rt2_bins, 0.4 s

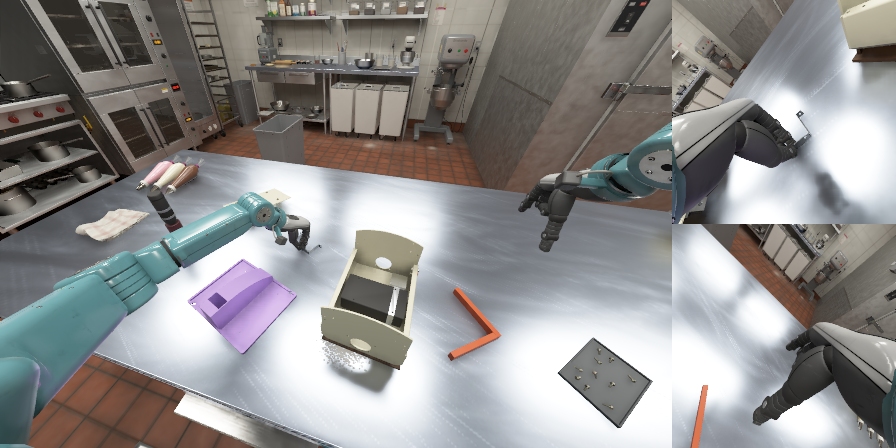R 608 -261 245, 0 0 -100, 100 0 0, 71, tips 15 -12 123, 16 105 124, 6 44 75. L 633 265 15, 0 0 -100, -91 42 0, 0, tips 16 -40 124, 22 -50 125, 5 -51 125. Base. Head 16 41. Camera 182 23 532, 73 20 -65, 27 -96 0

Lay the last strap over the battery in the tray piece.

0 125 138 128 130 128 128 67 128 128 128 128 128 128 128 128 128 127 127 139 128 128 128 254 128 128 128 128 128 128 128 128 128 128 128 128 128 128
